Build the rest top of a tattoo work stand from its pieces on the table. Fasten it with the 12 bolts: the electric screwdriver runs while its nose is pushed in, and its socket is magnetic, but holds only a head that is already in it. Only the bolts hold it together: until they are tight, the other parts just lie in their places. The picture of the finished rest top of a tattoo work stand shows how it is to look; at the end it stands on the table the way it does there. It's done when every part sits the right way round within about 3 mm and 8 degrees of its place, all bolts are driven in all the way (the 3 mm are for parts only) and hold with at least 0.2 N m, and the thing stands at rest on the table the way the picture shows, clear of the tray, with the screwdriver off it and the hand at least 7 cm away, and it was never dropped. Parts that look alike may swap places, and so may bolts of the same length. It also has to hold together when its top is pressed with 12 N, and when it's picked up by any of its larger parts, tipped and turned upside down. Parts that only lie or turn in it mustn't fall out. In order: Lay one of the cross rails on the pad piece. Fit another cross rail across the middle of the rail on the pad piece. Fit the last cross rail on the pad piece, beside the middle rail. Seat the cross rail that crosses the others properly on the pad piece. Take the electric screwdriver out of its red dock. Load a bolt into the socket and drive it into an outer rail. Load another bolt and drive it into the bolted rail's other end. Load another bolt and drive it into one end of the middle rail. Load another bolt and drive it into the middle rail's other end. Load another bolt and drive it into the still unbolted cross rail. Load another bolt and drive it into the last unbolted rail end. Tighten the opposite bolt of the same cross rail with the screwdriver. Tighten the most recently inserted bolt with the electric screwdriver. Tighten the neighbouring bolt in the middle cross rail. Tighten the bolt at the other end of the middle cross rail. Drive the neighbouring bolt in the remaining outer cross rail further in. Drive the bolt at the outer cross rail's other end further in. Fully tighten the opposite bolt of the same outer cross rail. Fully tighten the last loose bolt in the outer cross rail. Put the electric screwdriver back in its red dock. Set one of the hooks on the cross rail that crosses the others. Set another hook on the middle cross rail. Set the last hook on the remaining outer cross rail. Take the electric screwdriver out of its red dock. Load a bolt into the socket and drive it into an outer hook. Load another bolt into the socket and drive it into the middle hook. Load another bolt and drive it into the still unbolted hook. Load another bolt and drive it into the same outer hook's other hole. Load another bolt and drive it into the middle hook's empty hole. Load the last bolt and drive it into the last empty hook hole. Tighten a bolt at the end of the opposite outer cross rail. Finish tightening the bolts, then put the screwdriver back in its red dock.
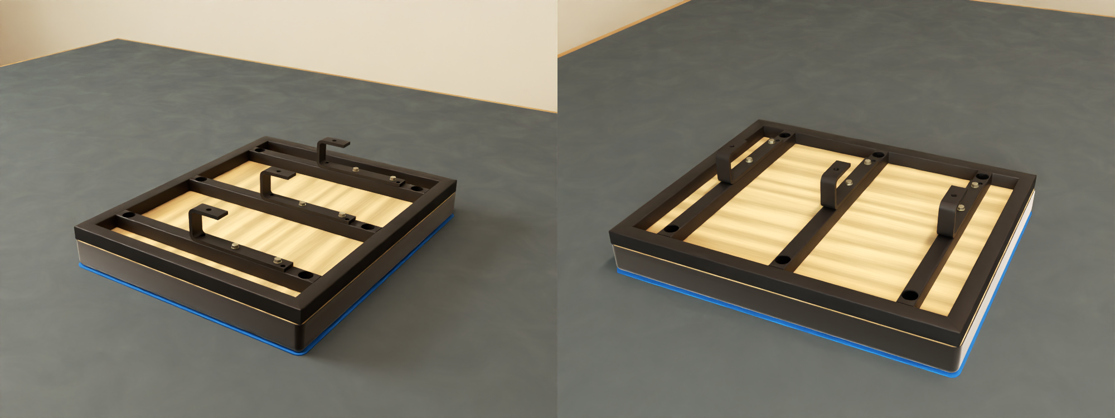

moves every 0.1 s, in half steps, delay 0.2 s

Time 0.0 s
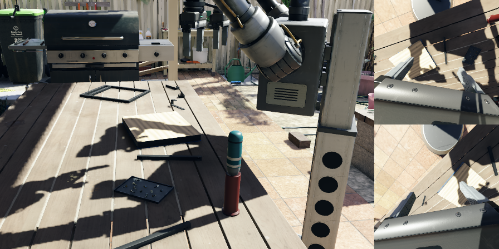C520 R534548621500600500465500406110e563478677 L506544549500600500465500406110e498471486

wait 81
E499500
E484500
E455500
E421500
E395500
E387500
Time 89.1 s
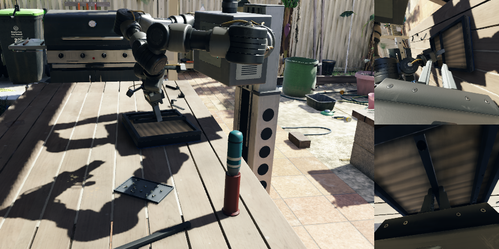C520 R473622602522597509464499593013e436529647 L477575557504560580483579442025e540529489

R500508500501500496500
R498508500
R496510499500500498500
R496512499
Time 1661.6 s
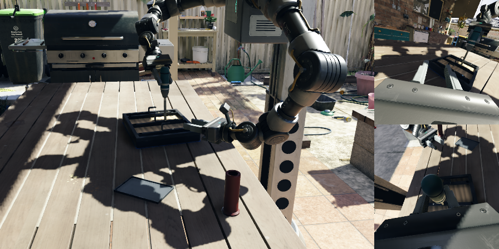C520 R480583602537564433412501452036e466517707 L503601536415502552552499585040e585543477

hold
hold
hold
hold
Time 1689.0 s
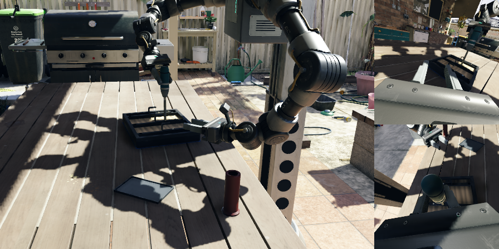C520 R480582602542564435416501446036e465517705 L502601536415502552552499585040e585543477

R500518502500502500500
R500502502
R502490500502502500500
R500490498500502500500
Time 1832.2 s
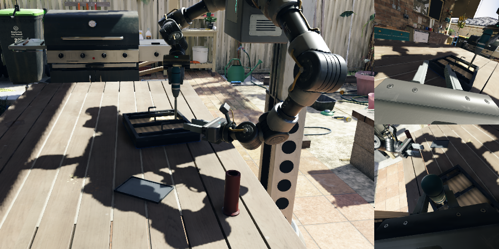C520 R490583606499564423400500501036e478535722 L503601536415502552552499585040e585543477

hold
hold
hold
hold
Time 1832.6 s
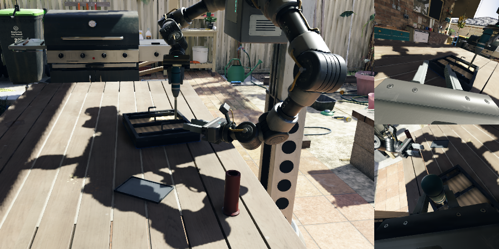C520 R489583605499564423400500501036e478535721 L503601536415502552552499585040e585543477

hold
hold
R500498502
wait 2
R500500500
R500502500
hold
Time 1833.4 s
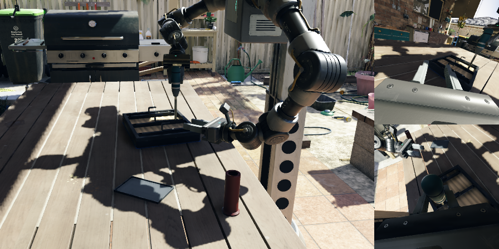C520 R489582606499564423400500501036e478535722 L503601536415502552552499585040e585543477

hold
hold
hold
hold
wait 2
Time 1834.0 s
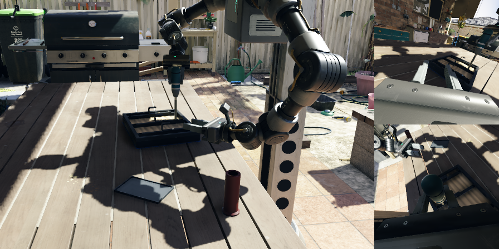C520 R489583605499564423400500501036e478535721 L503601536415502552552499585040e585543477

hold
hold
hold
hold
R500500502
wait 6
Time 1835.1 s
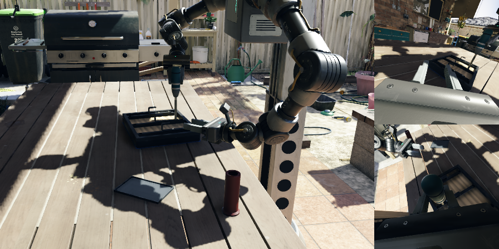C520 R489583606499563423400500501036e479535722 L503601536415502552552499585040e585543477

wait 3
R500502500
R500508500500502502500
R500510500
R500504500500502500500
R498496500500502500500
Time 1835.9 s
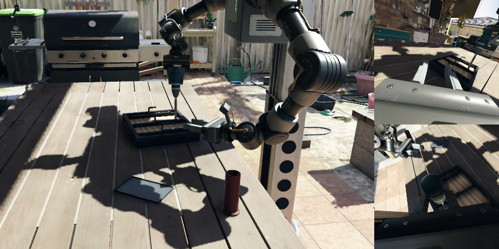C520 R490583606498563423400500502036e479536722 L503601536415502552552499585040e585543477

R500500500500502500500
hold
hold
hold
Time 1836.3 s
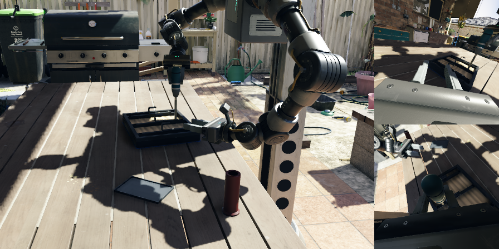C520 R490583606498563423400500502036e479536722 L503601536415502552552499585040e585543477

hold
hold
R500502500500498500500
R500500498
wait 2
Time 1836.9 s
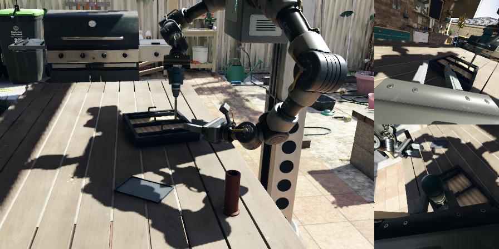C520 R490583606499563423400500501036e479536722 L503601536415502552552499585040e585543477

R500502500500500500500
hold
hold
hold
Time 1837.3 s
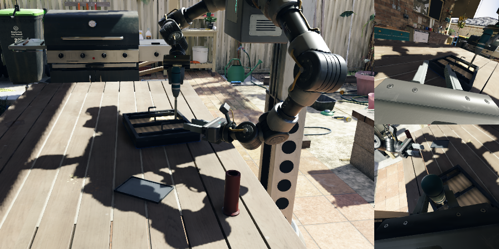C520 R490583606499563423400500501036e479535722 L503601536415502552552499585040e585543477

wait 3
R500500500
R500492498
R500482498
R500480498
hold
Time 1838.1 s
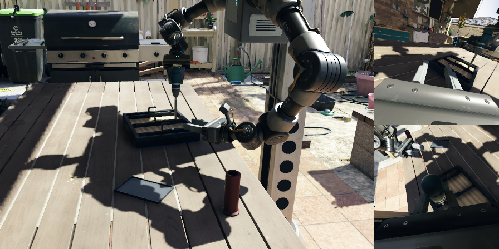C520 R490582605499564423400500501036e478535721 L502601536415502552552499585040e585543477

hold
hold
hold
hold
hold
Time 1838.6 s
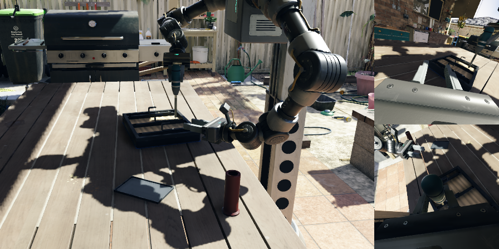C520 R490581605499564423400500501036e477534721 L503601536415502552552499585040e585543477

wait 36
R500500502
R500504502
R500506500
R502506500
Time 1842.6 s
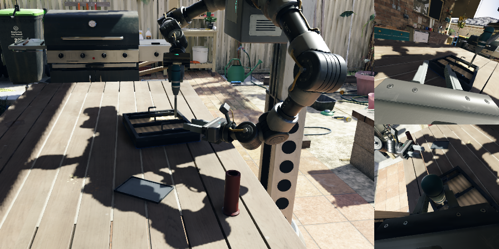C520 R489581605499564423400500501036e477534721 L503601536415502552552499585040e585543477

R502506500
R500506500
R500504500
hold
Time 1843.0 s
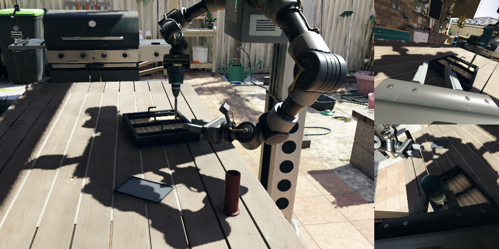C520 R490582605499563423400500501036e478535721 L503601536415502552552499585040e585543477

R500504502
hold
hold
hold
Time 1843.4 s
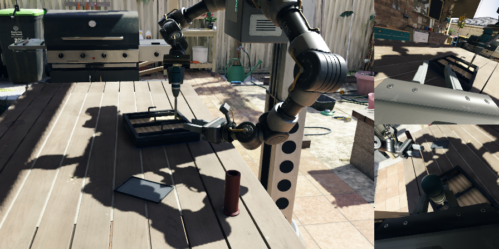C520 R490582605499563422400500501036e479535722 L503601536415502552552499585040e585543477

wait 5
R500502500
R500500500
hold
hold
hold
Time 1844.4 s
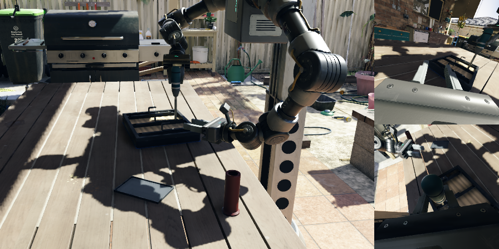C520 R490582605499563423400500501036e478535721 L503601536415502552552499585040e585543477

hold
hold
hold
hold
hold
hold
hold
hold
R500500500
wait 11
R500498502
hold
hold
hold
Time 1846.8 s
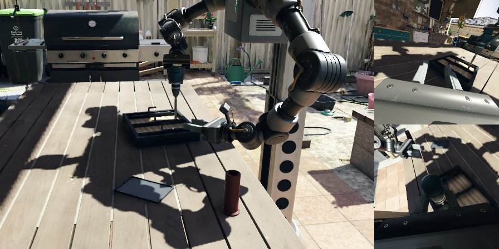C520 R490582605499564423400500501036e478535721 L503601536415502552552499585040e585543477

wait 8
R502500500
hold
hold
hold
hold
hold
hold
hold
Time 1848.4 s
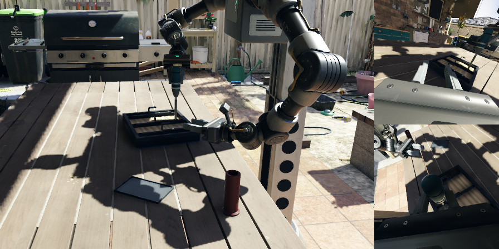C520 R490582605499564423400500501036e478535721 L503601536415502552552499585040e585543477

hold
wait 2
R500504500
R500510500
R500508502500502498500
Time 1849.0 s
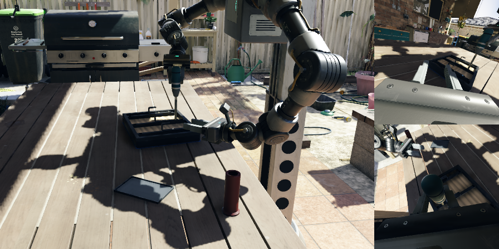C520 R490583605499564423400500501036e478535721 L503601536415502552552499585040e585543477

R500498502
R500496500500502500500
R502496500500502500500
R502496500500502500500
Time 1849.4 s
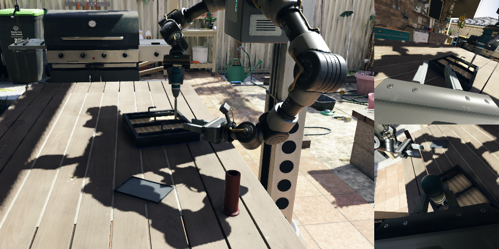C520 R490583605498564423400500502036e479536722 L503601536415502552552499585040e585543477

hold
hold
hold
hold
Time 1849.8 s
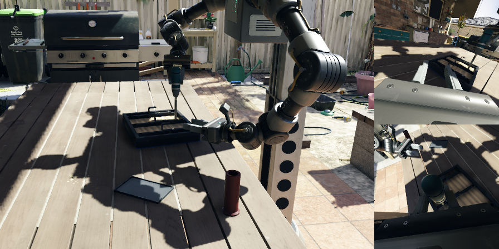C520 R490583605498564423400500503036e479536721 L502601536415502552552499585040e585543477

hold
hold
R502496502498498498500
R502496502498496498500
hold
R502496500500498500500
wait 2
